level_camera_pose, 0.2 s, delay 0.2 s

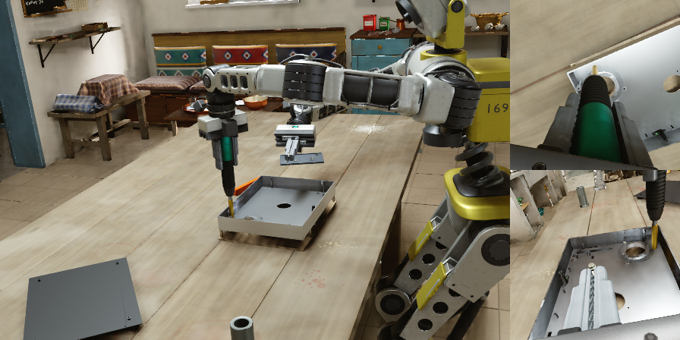R 58 494 1443, -24 28 -93, -97 0 25, 2. L -104 452 1301, 0 100 0, 86 0 51, 31. Base. Camera 647, -3 34 94, 100 7 0
R514624611476528407403500525002 L474613575500600500586500551031 B500500500

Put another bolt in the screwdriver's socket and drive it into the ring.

R514624611476528407403500525000 L474610575500600500584500554000
